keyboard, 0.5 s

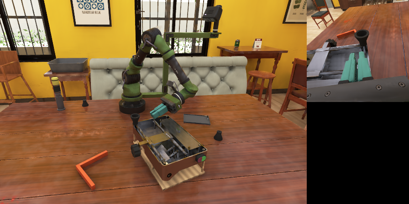R 8 394 727, -80 37 -46, -50 0 87, 8. Camera 535, 0 42 91, 100 -1 0

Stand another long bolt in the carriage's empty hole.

> a1 f3 s1 x8
